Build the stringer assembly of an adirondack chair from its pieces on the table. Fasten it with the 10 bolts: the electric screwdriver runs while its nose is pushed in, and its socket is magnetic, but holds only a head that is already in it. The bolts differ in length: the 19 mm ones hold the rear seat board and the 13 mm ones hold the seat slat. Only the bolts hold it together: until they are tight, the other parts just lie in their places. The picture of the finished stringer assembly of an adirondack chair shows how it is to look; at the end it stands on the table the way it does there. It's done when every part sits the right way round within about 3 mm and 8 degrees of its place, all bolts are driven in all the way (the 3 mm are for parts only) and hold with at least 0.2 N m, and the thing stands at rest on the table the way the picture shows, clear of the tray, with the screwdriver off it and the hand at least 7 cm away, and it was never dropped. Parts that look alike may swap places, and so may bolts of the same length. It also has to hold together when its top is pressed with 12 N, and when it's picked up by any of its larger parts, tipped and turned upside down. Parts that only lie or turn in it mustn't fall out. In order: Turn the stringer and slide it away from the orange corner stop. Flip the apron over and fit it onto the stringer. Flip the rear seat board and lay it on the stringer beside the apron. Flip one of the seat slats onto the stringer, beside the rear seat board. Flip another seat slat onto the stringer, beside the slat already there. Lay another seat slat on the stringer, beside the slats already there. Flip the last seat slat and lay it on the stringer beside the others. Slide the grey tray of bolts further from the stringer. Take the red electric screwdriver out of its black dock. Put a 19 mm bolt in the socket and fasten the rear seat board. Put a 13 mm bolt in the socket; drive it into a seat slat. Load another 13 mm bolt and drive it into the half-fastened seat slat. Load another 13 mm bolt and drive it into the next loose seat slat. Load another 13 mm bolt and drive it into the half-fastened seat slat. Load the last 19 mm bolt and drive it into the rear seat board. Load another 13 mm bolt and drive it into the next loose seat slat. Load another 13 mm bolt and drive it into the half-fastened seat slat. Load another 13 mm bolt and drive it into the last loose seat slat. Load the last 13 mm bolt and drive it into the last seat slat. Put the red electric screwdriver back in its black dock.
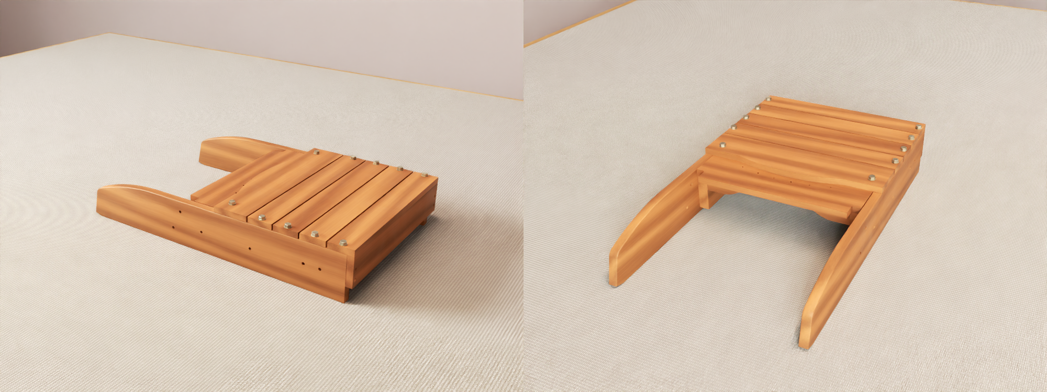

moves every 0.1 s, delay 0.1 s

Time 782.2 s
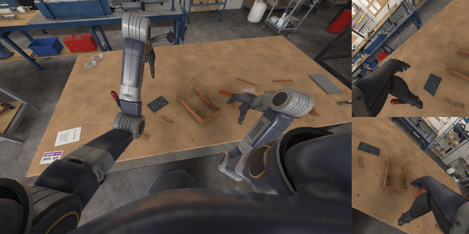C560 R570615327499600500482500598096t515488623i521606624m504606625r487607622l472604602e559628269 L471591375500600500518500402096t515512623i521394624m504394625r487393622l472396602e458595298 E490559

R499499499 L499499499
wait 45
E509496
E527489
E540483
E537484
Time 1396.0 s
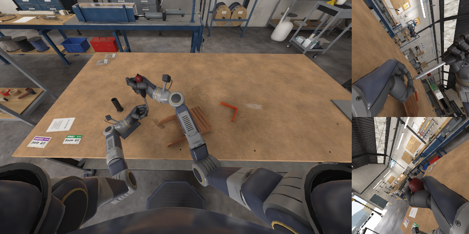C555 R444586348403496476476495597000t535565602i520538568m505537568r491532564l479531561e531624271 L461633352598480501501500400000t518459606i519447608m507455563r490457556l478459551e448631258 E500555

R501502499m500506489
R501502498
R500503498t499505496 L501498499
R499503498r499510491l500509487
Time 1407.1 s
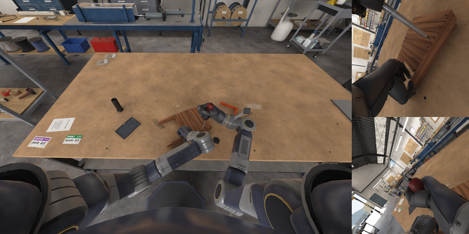C555 R524612333403497476476494597000t535565602i520538568m506537568r491532564l478531561e551633250 L510661322466594495514500401001t518464606i518442608m506456574r490460566l478460559e463629262 E500555

Rl500509487
Rm500506489
hold
Rr500510491
hold
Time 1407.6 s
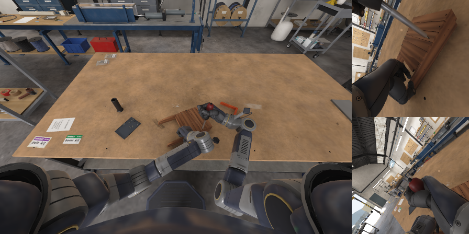C555 R524612333403497476476494597000t535565602i520538568m505537568r491532564l478531561e550633250 L510662322467594495514500401001t518464606i518442608m506456574r490460566l478460559e462629262 E500555

Rl501509487
hold
hold
Rr499509491
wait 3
Rl500509487
Rr498509491
Rm500506489
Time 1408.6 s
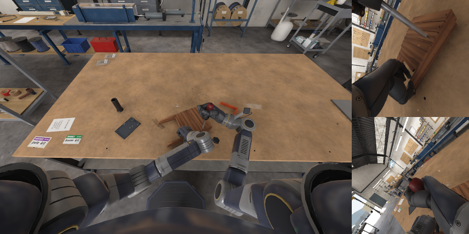C555 R524612333403497476476494597000t535565602i520538568m505537568r491532564l478531561e550633250 L510662322467594495514500401001t518464606i518442608m506456574r490460566l478460559e462629262 E500555

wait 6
Rr499509491
Rl499508487
Rl500508487
hold
hold
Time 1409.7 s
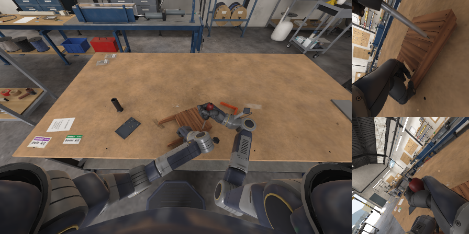C555 R524612333403497476476494597000t535565602i520538568m505537568r491532564l478531561e550633250 L510662322467594495514500401001t518464606i518442608m506456574r490460566l478460559e462629262 E500555

Ri502508488r500510491
hold
R498500498m501506490
R496500497
R493501496
R490502494
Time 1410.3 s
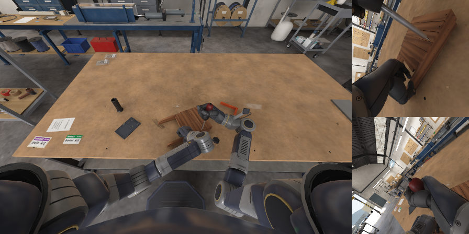C555 R523612332403497476476494597000t535565602i520538568m506537568r491532564l478531561e550633249 L510662322467594495514500401001t518464606i518442608m506456574r490460566l478460559e462629262 E500555

R490503495
R493503496m500506490r498509491
R496502497
R498501498i501508487
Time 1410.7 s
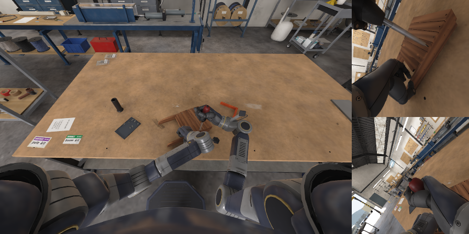C555 R520614331403497476476495597000t535565602i520538568m506537568r491532564l478531561e551633246 L510662322467594495514500401001t518464606i518442608m506456574r490460566l478460559e463629262 E500555

R499500499m499506490
hold
hold
Rl500509488
hold
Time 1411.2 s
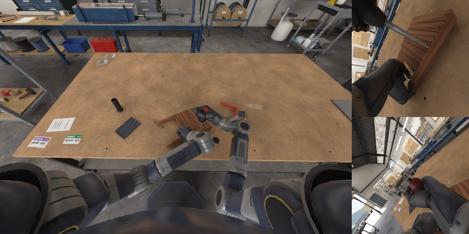C555 R519614331403497476476494597000t535565602i520538568m505537568r491532564l478531561e551633246 L510662322467594495514500401001t518464606i518442608m506456574r490460566l478460559e462629262 E500555

hold
hold
Rm500506489l501509487
hold
Ri501508487
Rr500509490
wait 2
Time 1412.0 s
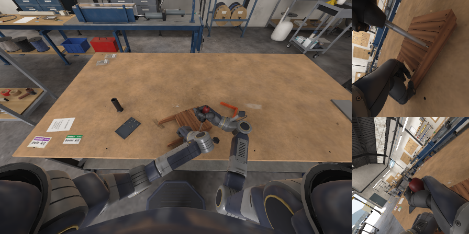C555 R519614331403497476476494597000t535565602i520538568m505537568r491532564l479531561e551633246 L510662322467594495514500401001t518464606i518442608m506456574r490460566l478460559e462629262 E500555

Rl500509487
hold
R499499499
hold
R499499500r499510491
R499499501
R499499501
hold
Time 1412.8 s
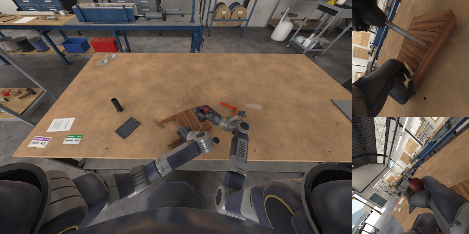C555 R519614331403497476476494597000t535565602i520538568m505537568r491532564l479531561e551633246 L510662322467594495514500401001t518464606i518442608m506456574r490460566l478460559e462629262 E500555

Rr498509491
hold
Rl499508488
hold
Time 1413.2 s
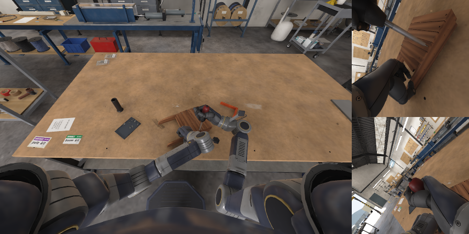C555 R519614331403497476476494597000t535565602i520538568m505537568r491532564l478531561e551633246 L510662322467594495514500401001t518464606i518442608m506456574r490460566l478460559e462629262 E500555

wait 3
Rt499504497
Rm501506489
Rl500509487
Rr499510491l501509487
Rm500506489
hold
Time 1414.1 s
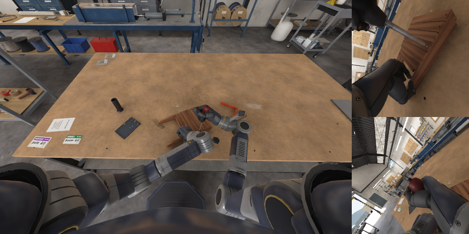C555 R519614331403497476476494597000t535565602i520538568m506537568r491532564l478531561e551633246 L510662322467594495514500401001t518464606i518442608m506456574r490460566l478460559e462629262 E500555

hold
Rr499509491
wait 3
R499500499
hold
R499501499
R499501499m499506489
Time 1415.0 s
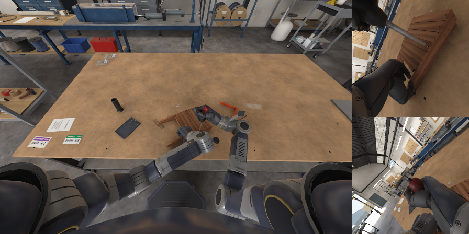C555 R519615332403497476476494597000t535565602i520538568m506537568r491532564l478531561e551633246 L510662322467594495514500401001t518464606i518442608m506456574r490460566l478460559e462629262 E500555

R499501499
R500501499
Rr500509491
Rt499504498m500506489
